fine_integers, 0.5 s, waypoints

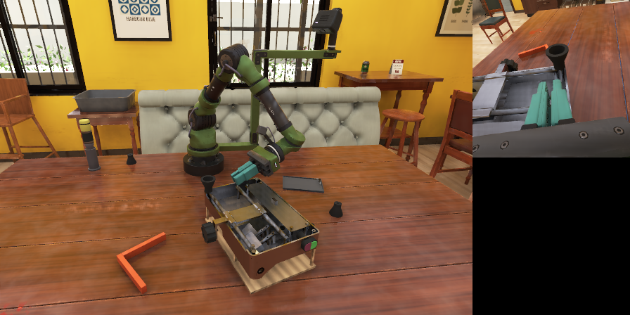R 355 94 137, 36 -86 -37, -92 -38 0, 8. Camera 1075 -5 535, -90 12 -42, 13 99 1
35539,9376,13728,18184,-12155,12317,834

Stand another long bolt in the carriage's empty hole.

35249,9983,13522,16557,-11089,13736,33
